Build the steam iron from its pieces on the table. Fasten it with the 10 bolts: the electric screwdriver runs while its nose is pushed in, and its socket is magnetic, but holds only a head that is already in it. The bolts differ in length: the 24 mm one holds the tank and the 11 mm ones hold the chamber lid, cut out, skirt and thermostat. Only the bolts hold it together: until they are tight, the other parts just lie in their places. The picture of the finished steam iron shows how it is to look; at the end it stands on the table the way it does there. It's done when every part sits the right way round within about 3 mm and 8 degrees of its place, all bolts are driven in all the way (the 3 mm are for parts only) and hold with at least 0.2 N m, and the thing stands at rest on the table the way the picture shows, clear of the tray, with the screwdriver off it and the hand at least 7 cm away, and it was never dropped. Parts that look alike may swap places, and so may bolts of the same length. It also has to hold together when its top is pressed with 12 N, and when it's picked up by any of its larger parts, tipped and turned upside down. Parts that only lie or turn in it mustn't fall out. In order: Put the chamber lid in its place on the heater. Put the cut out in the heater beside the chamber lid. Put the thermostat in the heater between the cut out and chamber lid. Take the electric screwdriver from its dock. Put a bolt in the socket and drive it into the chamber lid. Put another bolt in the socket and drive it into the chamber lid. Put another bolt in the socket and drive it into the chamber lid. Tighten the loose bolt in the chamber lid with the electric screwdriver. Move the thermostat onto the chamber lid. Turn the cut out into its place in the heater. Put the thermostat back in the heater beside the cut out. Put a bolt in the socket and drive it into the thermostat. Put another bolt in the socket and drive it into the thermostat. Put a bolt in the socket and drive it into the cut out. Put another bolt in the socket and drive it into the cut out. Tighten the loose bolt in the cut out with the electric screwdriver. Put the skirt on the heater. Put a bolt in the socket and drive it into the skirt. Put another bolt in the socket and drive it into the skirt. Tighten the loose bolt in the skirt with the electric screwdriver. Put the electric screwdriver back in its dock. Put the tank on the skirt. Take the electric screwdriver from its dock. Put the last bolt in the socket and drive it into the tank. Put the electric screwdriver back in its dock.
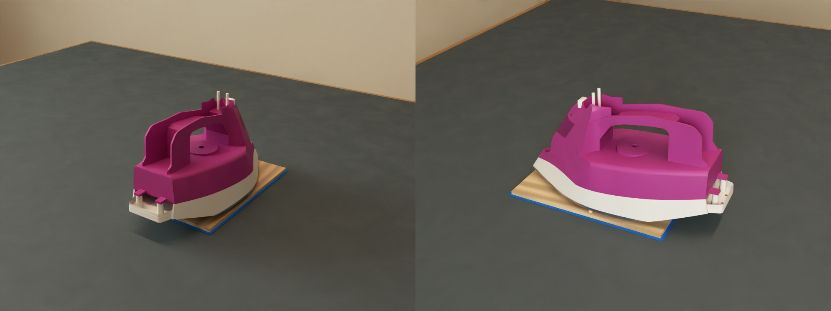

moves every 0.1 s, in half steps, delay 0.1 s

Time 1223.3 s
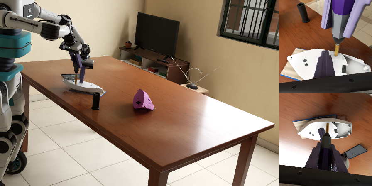C519 R421640763523589539415499553029e399572662 L427668761505566425401495489000e376586856

R500514502
R498514500
R496512498
R495510492
R495510488
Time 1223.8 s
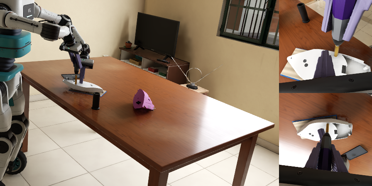C519 R420642763524589539415500552029e399573663 L427668761505566425401495489000e376586856

R495510486
R497510486
R501510486
R503510488
R505508494
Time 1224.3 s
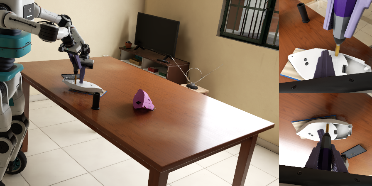C519 R420642761524588542415498552029e397574659 L427668761505566425401495489000e376586856

R506508499
R506508503
R504508504
R502504504
R500500502
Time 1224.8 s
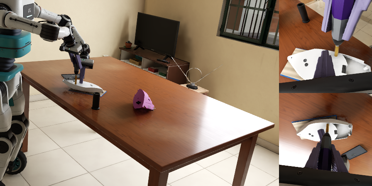C519 R421642762523589539415499552029e398573662 L427668761505566425401495489000e376586856

R500496500
R502494498
R502494498
hold
hold
